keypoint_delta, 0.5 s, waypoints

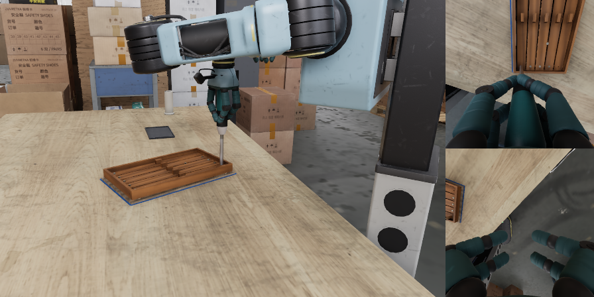R 143 133 1295, 0 100 0, 50 0 87, 30, tips 19 -23 109, 19 23 109, -19 23 109, -19 -23 109. L 6 244 987, 2 100 1, -62 1 78, 0, tips 22 3 128, 19 -8 132, -19 0 128, -19 10 133. Base. Camera 411, 1 32 95, 100 -2 0

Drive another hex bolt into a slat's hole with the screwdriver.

R500500500498500496502500504t500500500i500500500m500500500r500500500 L500506500501499500501499500t497493497i500516492m500514491r500477489 B500500500
